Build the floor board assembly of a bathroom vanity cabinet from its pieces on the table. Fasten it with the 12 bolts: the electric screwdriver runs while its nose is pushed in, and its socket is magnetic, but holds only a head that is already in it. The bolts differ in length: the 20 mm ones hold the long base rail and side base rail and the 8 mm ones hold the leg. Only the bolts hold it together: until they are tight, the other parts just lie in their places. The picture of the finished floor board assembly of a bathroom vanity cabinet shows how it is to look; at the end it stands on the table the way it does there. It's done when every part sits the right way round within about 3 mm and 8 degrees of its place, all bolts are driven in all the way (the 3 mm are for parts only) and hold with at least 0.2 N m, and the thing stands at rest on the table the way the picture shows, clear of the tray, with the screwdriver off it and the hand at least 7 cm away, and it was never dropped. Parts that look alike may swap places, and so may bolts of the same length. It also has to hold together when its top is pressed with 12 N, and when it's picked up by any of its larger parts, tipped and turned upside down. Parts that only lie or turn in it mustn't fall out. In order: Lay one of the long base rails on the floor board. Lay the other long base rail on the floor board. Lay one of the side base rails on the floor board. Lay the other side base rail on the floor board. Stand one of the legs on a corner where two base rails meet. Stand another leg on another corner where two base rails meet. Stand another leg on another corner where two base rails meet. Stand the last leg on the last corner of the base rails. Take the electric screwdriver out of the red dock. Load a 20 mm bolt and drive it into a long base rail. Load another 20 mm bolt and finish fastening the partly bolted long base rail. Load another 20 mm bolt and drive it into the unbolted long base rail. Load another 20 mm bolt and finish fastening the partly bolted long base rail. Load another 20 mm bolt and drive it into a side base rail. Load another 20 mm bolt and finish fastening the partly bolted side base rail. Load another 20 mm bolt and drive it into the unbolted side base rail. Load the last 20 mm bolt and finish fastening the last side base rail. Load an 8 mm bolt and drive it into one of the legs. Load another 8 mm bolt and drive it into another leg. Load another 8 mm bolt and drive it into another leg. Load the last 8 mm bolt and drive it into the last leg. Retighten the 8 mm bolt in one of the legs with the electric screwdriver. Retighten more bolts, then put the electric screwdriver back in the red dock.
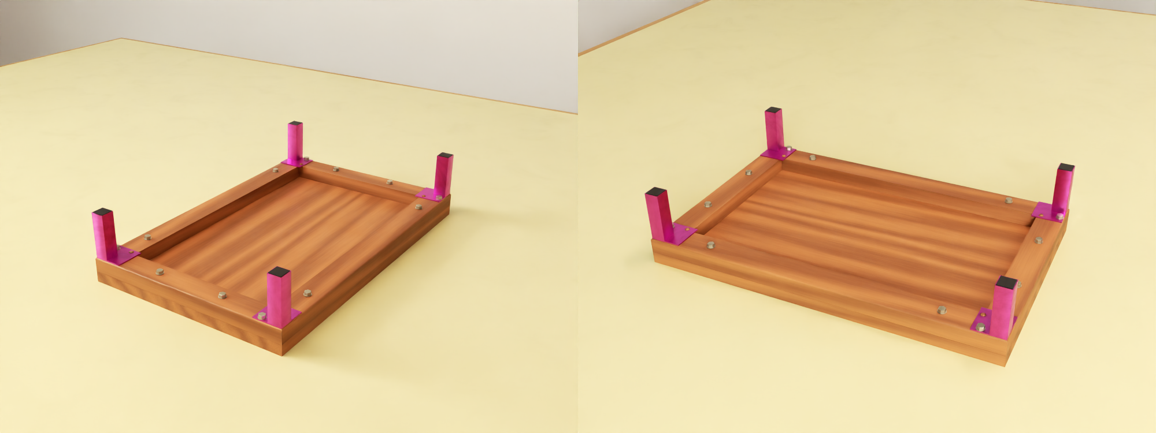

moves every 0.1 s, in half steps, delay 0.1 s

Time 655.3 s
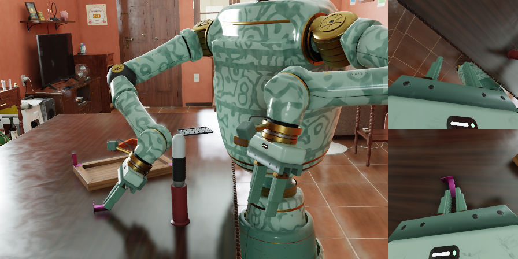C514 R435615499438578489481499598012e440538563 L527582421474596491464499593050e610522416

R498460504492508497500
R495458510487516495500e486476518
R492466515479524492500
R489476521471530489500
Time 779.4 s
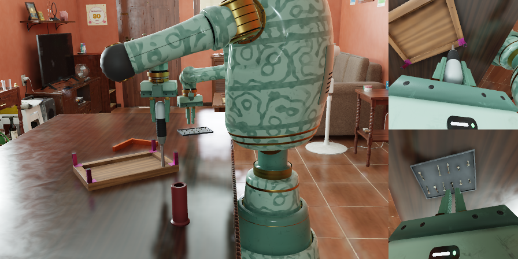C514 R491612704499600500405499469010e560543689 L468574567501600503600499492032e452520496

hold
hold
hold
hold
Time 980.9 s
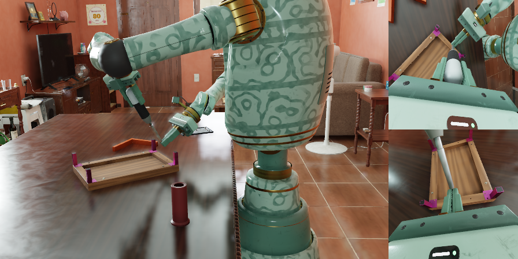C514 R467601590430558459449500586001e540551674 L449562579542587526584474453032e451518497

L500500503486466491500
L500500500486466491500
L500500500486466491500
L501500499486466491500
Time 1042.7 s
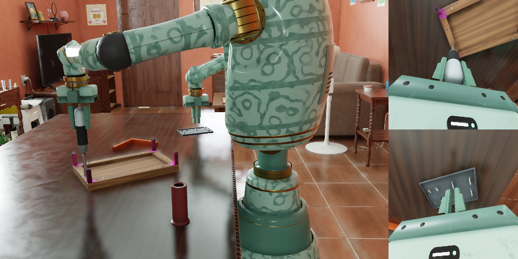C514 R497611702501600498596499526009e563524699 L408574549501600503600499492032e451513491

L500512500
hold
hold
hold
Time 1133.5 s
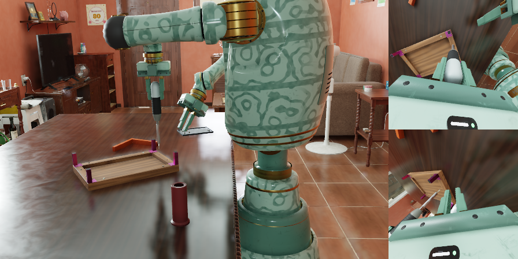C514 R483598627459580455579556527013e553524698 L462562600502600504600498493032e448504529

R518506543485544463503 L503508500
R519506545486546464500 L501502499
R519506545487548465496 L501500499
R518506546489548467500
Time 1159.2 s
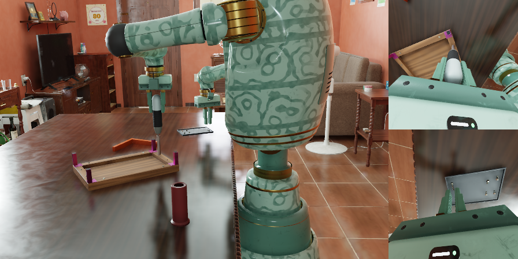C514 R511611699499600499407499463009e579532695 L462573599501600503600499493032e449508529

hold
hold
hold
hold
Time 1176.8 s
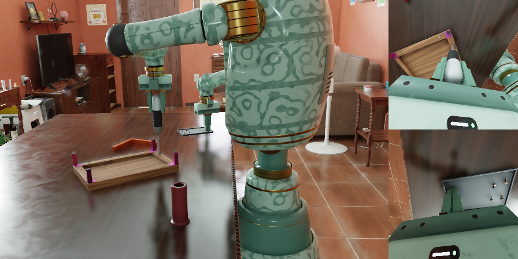C514 R511619699499600500407499464002e577537692 L462573599501600504600499493032e449509529

R492472491499502501500
R484462477496504501500
R468466456492508500500
R452476436487514498500
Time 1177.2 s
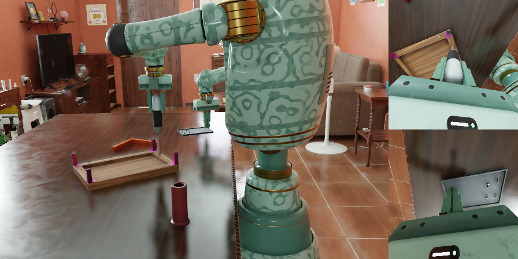C514 R509614697498600499406498465002e577535694 L463573599501600503600499493032e449509529

R441484421485516498500
R439488418485516498500
R437488417484516501500
R437490417484516501500
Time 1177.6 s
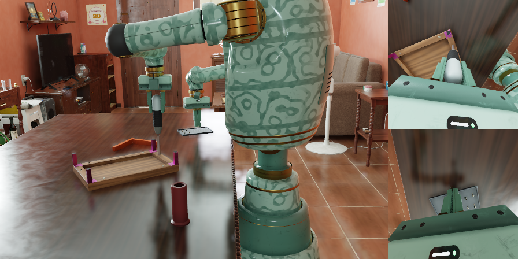C514 R497610681499599489403496476002e567540691 L462573599501600504600499493032e449509529

R436488415484516501500
R439488415484518501500
R440488417484518501500
R440488417483516499500e448526467
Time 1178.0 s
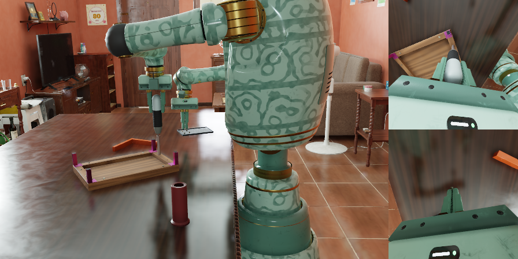C514 R484607662497597478401495489002e555545686 L462573599501600504600499493032e449508529

R437484419484516501500
R437484419484518501500
R439486418484518501500
R437490417484516501500
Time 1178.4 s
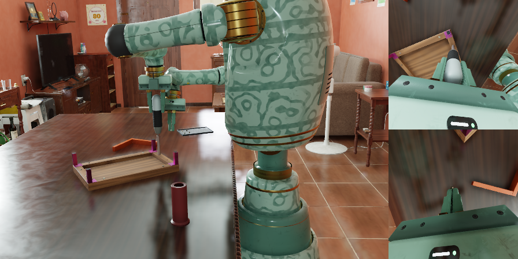C514 R470604644494594467400495503002e543550678 L462573599501600503600499493032e449509529

R439490418484516501500
R441490418484518501500
R441488418484518501500
R439486418484518501500e456508440
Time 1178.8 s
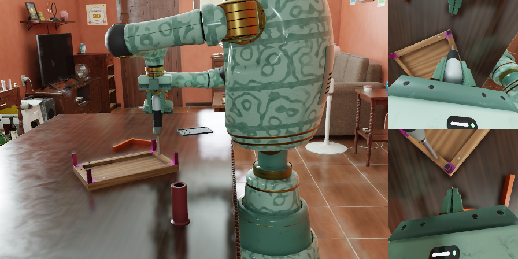C514 R457602626490590457401497516002e532552668 L462573599501600504600499493032e449509529

R439486418486518502500
R439486418486518502500
R448496431487514501500 L500504500
R459512446489512502500 L500498500
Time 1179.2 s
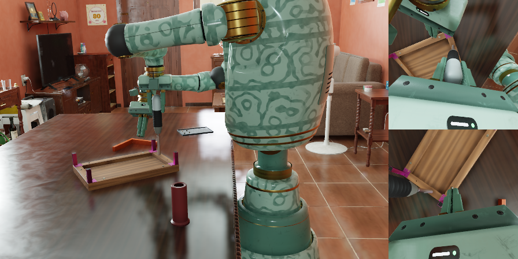C514 R444599608484584449404500529002e522552655 L462573599501600504600499493032e449509529

R476528468 L500498500
R491542487499504501500 L501500499
R499548499
R500546503
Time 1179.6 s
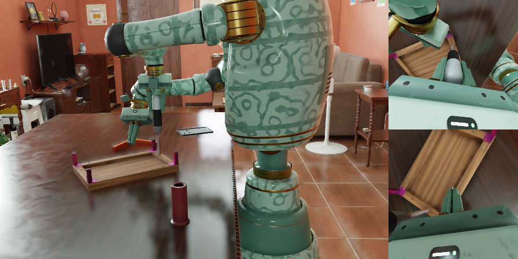C514 R438604600481581445406501534002e518553647 L462572599501600504600499493032e448508529

R500534503 L500508500
R500522500 L500514500
R500512500 L500514500
R500506500
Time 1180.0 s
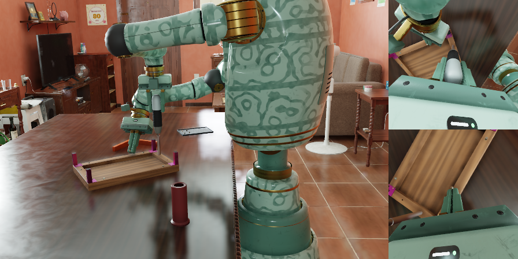C514 R437612600480581445406501535002e517553644 L462573599501600504600499493032e449509529

R500504500
hold
hold
hold
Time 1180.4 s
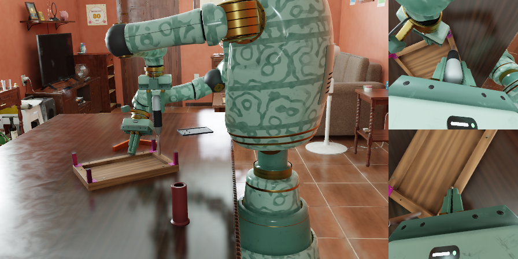C514 R437613600480581445406501535002e517553643 L462573599501600503600499493032e449509529

hold
hold
hold
hold
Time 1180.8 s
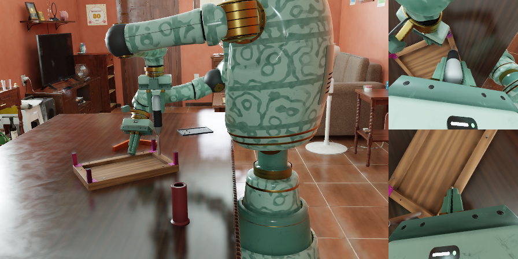C514 R437613600480581445406501535002e517553643 L462573599501600503600499493032e449509529

hold
hold
hold
R501504501
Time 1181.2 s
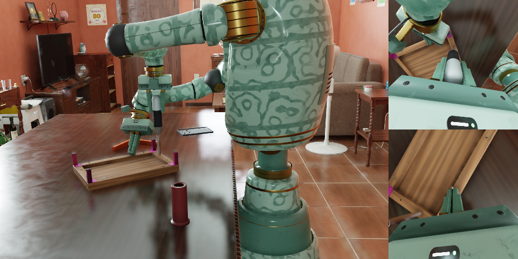C514 R437613600480581445406501535002e517553643 L462573599501600503600499493032e449509529

L501488499
L500448500
L499424499503498497500
R500500500500500500500 L495426491509494495500
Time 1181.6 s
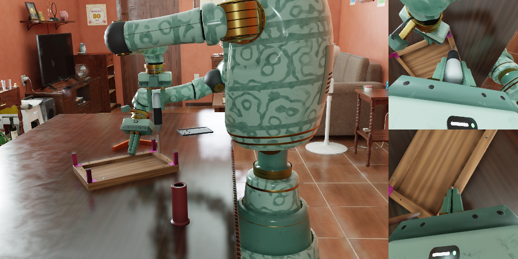C514 R437613600480581445406501535002e517554644 L462569599501600504600499493032e448505528

R501496499 L488450481517488489500
R501488499 L480472472526482481500
R501476499 L475488466531478477500
R503464500 L475496463535474476500
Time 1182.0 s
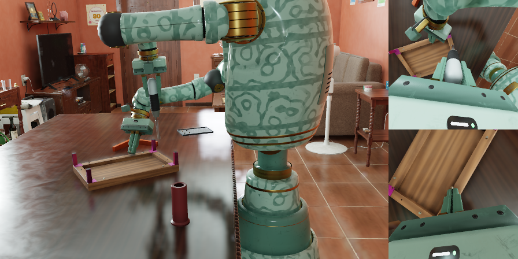C514 R437612600480581445406501535002e518554644 L460558595509598517600491501032e446502516

R506460503 L475498463537474475500
R514462509 L471500462537474475500
R523468517 L471500462535474476500
R534472523 L471498462535474476500
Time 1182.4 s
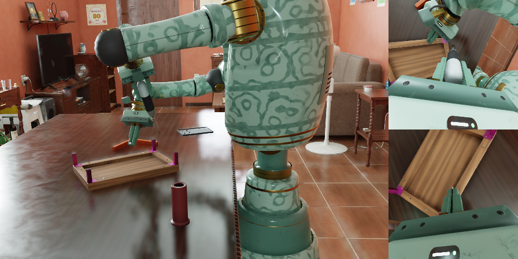C514 R439604601480581445406501535002e519554648 L454558587521587545594470515032e450512493

R544480527 L473496465532478479500
R551486532 L477498469526482481500
R551486535 L485500481519486488500
R551488535 L496504496510492493500
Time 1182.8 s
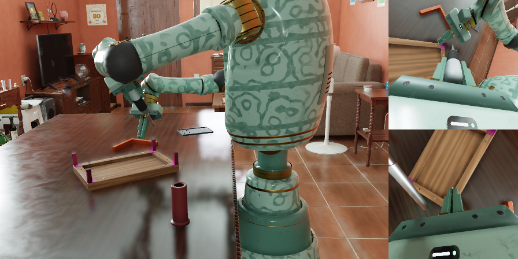C514 R447599607480581445406500535002e528556657 L448558580524569568585451520032e459519476

R549490533 L504510510
R543492529 L508516520501500499500
R534494523 L508518520
R523496514 L506514513
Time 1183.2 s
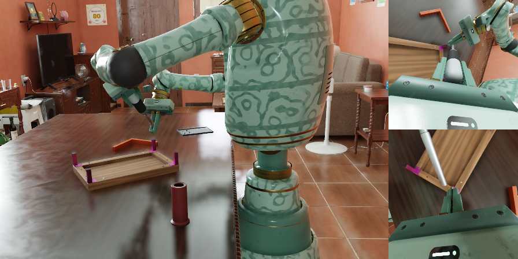C514 R458596614480581445406500535002e537556666 L448561581524565572582447521032e460521476

R514498506 L505508509
R506500503
R501500501
R501498501
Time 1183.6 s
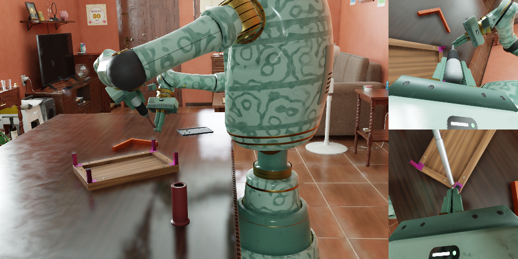C514 R461596616480581445406501535002e540556668 L449563584524565572582447521032e460523478

hold
hold
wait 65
L504502502
L507506505
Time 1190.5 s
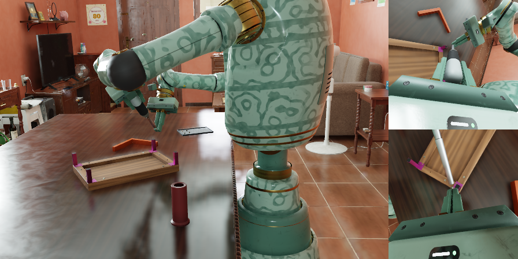C514 R461596616481581445406501535002e540556668 L449563584524565572582447521032e460523478

L505508506
L504506504
L504504504
L504500504503504503500
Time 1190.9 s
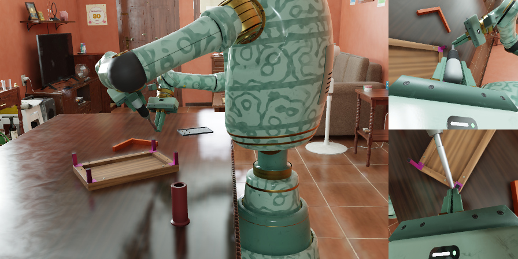C514 R461596616481581445406501535002e540556668 L450565585524565572582447521032e460524479

L503498506506514513500
L500498506509522522500
L501502501510524526500
L501504499510524526500
